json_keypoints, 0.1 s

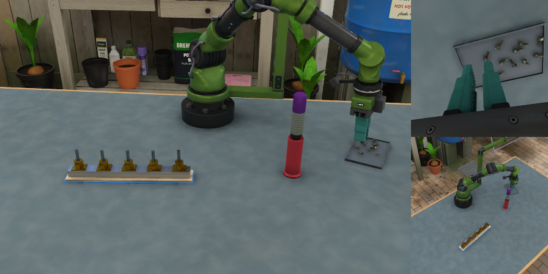R 199 433 70, 1 5 -100, -90 44 1, 15. Camera 1293 145 668, -86 -10 -50, -11 99 -1
{"arm": {"points": [198.4, 427.2, 189.5, 214.8, 425.4, 69.4, 183.5, 440.5, 69.9]}}

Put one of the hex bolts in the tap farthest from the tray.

{"arm": {"points": [199.2, 435.7, 191.4, 217.2, 440.3, 71.6, 182.8, 445.6, 71.7]}}
